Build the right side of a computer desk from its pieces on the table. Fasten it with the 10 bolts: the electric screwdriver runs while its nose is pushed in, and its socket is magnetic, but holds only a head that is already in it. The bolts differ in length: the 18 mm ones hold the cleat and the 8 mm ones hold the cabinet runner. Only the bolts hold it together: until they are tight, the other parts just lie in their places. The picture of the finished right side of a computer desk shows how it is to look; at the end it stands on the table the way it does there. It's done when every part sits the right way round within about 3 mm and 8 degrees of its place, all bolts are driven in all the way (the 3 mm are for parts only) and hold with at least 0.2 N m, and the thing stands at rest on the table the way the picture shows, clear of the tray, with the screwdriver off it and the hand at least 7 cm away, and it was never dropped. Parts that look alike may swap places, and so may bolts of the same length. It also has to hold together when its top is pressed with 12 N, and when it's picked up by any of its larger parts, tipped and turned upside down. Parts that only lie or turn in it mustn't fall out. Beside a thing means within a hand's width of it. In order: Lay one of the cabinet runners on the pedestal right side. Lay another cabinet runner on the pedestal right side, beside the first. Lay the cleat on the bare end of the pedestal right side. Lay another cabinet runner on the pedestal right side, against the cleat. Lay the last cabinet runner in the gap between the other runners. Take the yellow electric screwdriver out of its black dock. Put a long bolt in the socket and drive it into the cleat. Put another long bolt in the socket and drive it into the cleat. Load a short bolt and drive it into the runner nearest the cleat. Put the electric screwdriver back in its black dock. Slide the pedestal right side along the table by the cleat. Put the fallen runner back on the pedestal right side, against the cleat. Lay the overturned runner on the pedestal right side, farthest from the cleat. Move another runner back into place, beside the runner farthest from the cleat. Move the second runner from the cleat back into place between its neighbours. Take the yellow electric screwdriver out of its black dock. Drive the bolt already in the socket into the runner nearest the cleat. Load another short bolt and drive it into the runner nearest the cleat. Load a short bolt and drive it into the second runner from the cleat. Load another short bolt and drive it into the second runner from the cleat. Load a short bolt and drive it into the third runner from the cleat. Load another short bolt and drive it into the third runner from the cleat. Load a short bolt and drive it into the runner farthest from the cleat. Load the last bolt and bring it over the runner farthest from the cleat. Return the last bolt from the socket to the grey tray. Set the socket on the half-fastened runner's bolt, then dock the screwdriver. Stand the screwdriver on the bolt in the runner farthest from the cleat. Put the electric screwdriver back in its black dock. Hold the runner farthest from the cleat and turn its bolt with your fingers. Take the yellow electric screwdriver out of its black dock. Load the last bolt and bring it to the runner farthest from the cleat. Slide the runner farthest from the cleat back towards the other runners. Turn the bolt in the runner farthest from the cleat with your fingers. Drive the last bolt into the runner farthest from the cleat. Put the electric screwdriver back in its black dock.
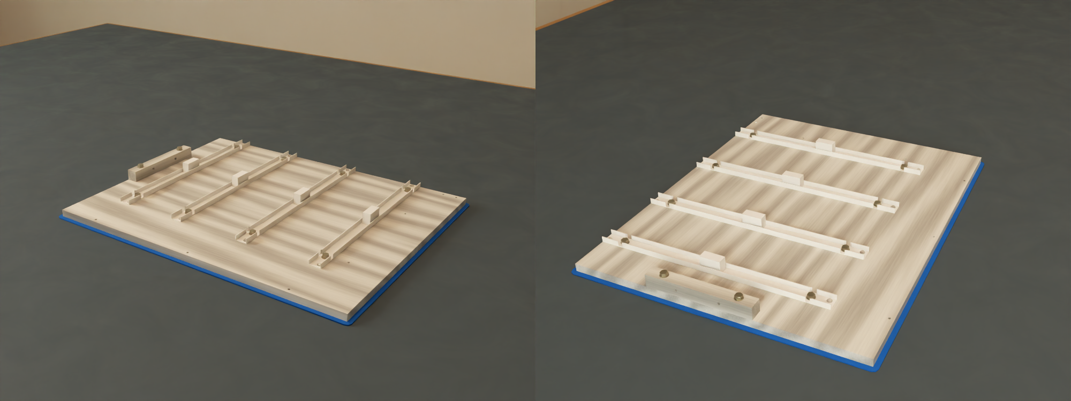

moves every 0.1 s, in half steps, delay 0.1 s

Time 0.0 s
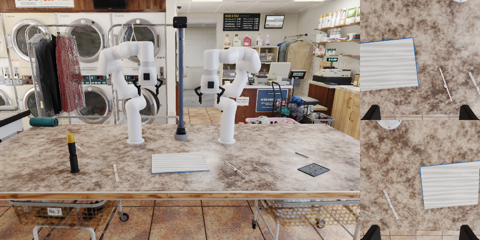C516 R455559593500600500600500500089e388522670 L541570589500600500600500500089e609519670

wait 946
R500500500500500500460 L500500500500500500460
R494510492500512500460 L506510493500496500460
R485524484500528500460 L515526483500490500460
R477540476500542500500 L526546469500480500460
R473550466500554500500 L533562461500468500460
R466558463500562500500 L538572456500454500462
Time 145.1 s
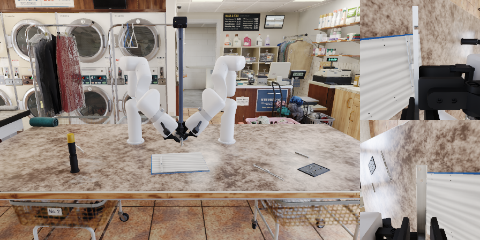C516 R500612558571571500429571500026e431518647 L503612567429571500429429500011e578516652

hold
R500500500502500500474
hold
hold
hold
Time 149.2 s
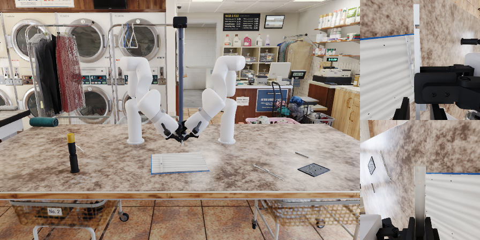C516 R500612558571571500429571501011e431518646 L503612567429571500429429500026e577516651

hold
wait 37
L510490501
L527474501
L549464500501498496500
L571468505502498492500
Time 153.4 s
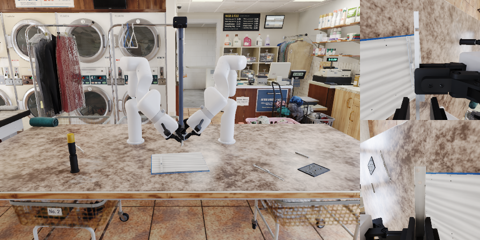C516 R500612558571571500429571501011e432518646 L507609567429571500429429500026e580516653

L586482509503496486500e555498537
R500500500498500500500 L600500513505494481500
R499504504489490503500 L600514519507496479500
R496510507477476509500 L607516517506494477500
R495514511468462513500 L605516518506494477500
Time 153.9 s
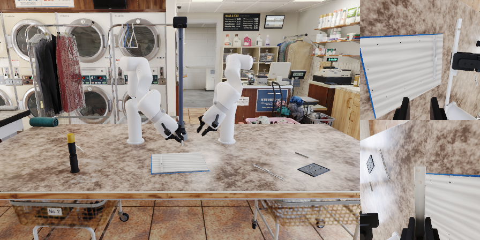C516 R500613558569572500428569493011e431518646 L532607570440580500420441494026e593515663

R495518511461454515500 L603516518505494479500
R495518513459452514500 L603518518505494479500
R495520513459450514500 L605518518505492481500
R493520511461448515500 L603518518505492481500
R494522515463446515500 L603518518505492481500
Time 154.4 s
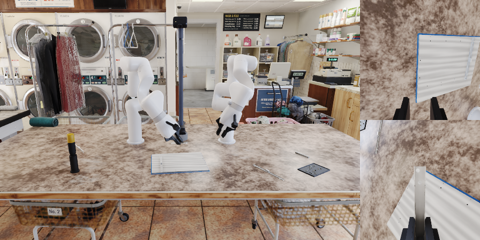C516 R498618562558582500438544435011e431518648 L563612575458591499410458485026e598517674

R492522515465446516500 L601518517504494483500
R493518511467446516500 L601520515504494483500
R495520513467444516500 L605522518504492483500e499502510
R495522513469444515500 L603520518504492484500
R493520513471442515500e511502505 L605522518504492484500
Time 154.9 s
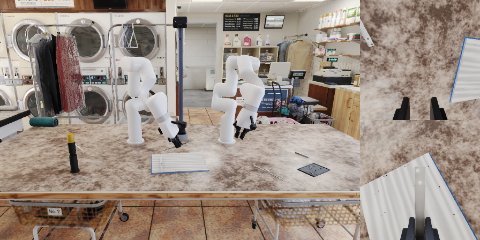C516 R497624565546589500474514404011e432518648 L588617580471596500407471478026e598517678

R493518511473442516500 L599522515502492484500
R493522513475440516500 L601524515501492486500
R493522513477442517500 L597522516501492488500
R495520513478440515500 L599522517501492488500
R495522513480438515500 L601524515503492488500
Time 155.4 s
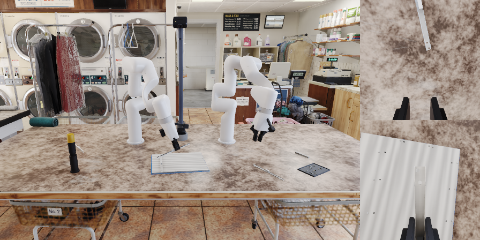C516 R495629569532595500530490405011e434518648 L615623584482598499406483471026e596517676

R491522512483438516500 L597524516503492488500
R493522513483436516500 L601524515501492488500
R495520511486438515500 L599526517501492490500
R493524513488436515500 L603528518500492492500
R493522513490438516500 L601528517500492492500
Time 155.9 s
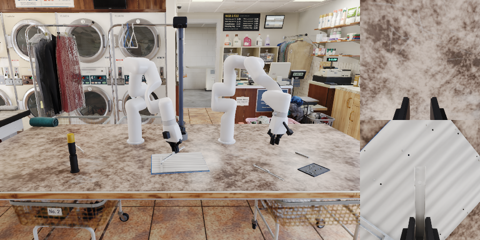C516 R493635572518598500580486441011e437519648 L643630589491600500407492463026e594515665

R494522515492438516500 L597526514500492492500
R495522513494438515500 L599528517500492494500
R493520511494438515500 L599528517500490494500
R494516509497448514500 L596528518500490494500
R496514507499464510500e514504501 L593528515500492494500
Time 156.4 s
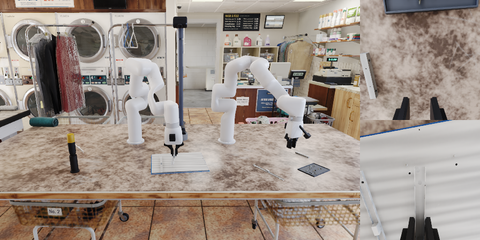C516 R491641575504600499600496497011e440520646 L670637593497600500410497456026e593519640

R497508503499480506500 L587526516499494496500
R500502502500492502500 L573524512500494498500e534536449
L557518510
L538514505499498498500
L522506503
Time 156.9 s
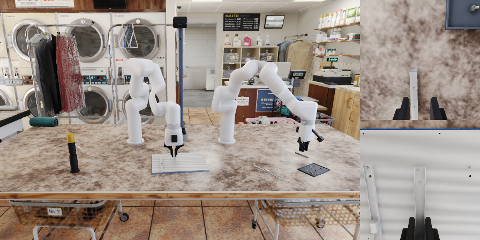C516 R490642576500600500599500510011e441520646 L690644597499600501413500451026e602529624

hold
hold
hold
hold
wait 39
R500504500
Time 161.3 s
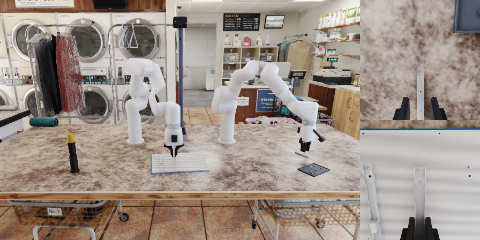C516 R491642576500600500600500510011e441520646 L691644597500600500413500451026e604530623

R500518500
R500534502
R500538502500500498500
R500530500
R499520498
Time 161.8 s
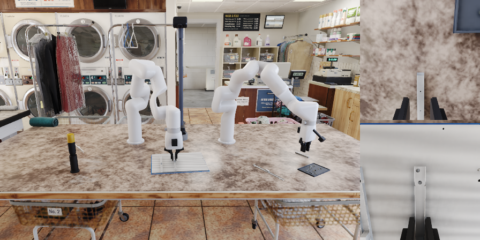C516 R490649576500600500600500510011e445522644 L691644597500600500413500451026e604530623

R500512500
R500508500
R500510500
hold
hold
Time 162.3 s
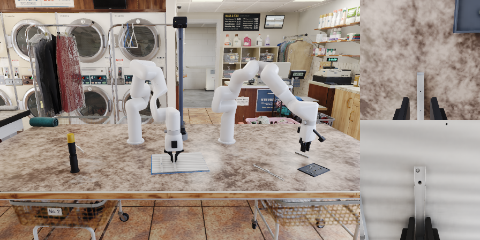C516 R491651576500600500600500510011e446523643 L692644597500600500413500451026e604530623

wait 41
R500508500
R500506500
R500504500500500500514
R500502500500500500511
hold
hold
hold
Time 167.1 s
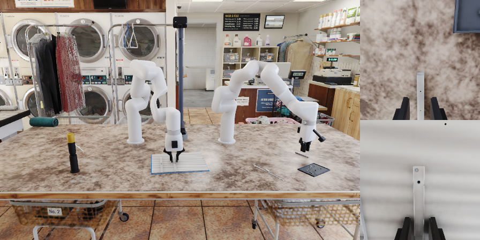C516 R491651576500600500599500510022e446523643 L691644597500600500413500451026e604530624

hold
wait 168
L500502502
L490508514
L481516528
L478520538500498500500
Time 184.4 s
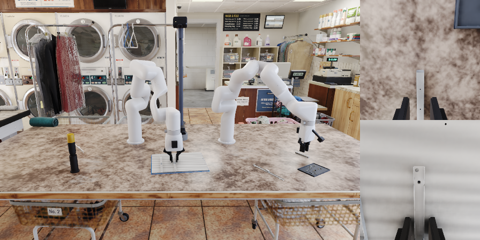C516 R491651576501600500600499510022e446523643 L690645599500600500413500451026e604529624

L479520536
L485520525
L496520509
L500520502
L500518500
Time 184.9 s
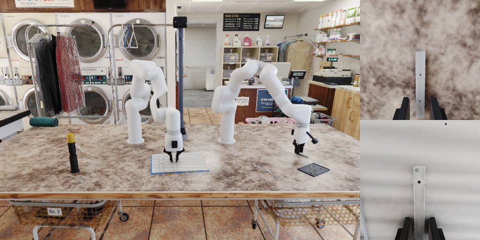C516 R491651576500600500600500510022e446523643 L687651606500600500413500450026e603528626

L500508498
hold
hold
L500500500500500500474
hold
hold
